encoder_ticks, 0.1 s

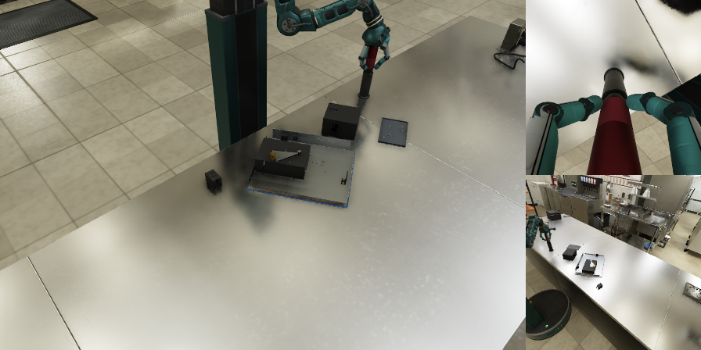R joints -47 5 108 -15 -77 -158, 363 259 141, -1 0 -100, -92 -39 1, 33, tips 0 -24 152, 23 13 152, -21 12 153. Torso joints 762. Base. Camera 1154 -1002 932, -54 48 -69, 67 74 0
1519,2108,3281,1876,1173,251,33,0,-24,152,23,13,152,-21,12,153,762,0,0,2048

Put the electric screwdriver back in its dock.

1519,2108,3280,1876,1174,250,37,0,-28,152,26,15,152,-25,14,153,762,0,0,2048
